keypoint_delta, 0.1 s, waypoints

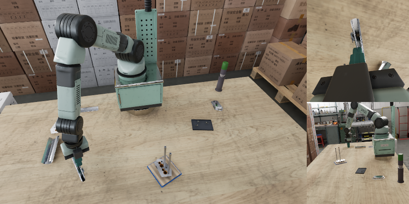R -334 723 448, -11 99 -8, -81 -14 -57, 0. Camera 800, -1 65 76, 100 1 0

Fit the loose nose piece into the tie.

R518492471540499518534506529
